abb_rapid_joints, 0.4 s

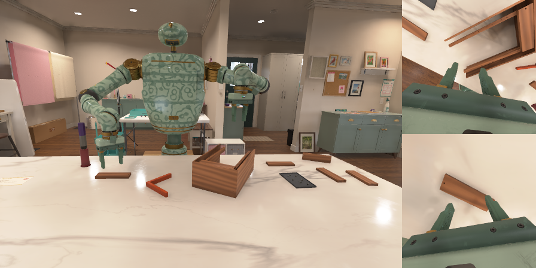R joints 48 44 -66 90 87 -95 31, 449 -271 66, 0 0 -100, 63 -77 0, 70. L joints 62 61 -55 114 122 -126 111, 419 319 272, 0 -1 -100, 35 -94 0, 48. Torso joints 390. Base. Camera 1358 35 417, -97 11 -23, 10 99 2
T_ROB_R: MoveAbsJ [48.4,44.3,-66.5,90.2,87.0,-94.9,31.4], vmax, fine, tool0;
T_ROB_R: g_MoveTo 69.7;
T_ROB_L: MoveAbsJ [61.9,61.5,-54.9,113.5,122.4,-125.7,110.7], vmax, fine, tool0;
T_ROB_L: g_MoveTo 47.7;
Set_torso [390.1];
Set_base [0.0,0.0,0.0];

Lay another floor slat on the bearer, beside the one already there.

T_ROB_R: MoveAbsJ [48.3,43.8,-67.2,88.9,86.2,-93.6,0.3], vmax, fine, tool0;
Set_base [0.0,0.1,0.0];
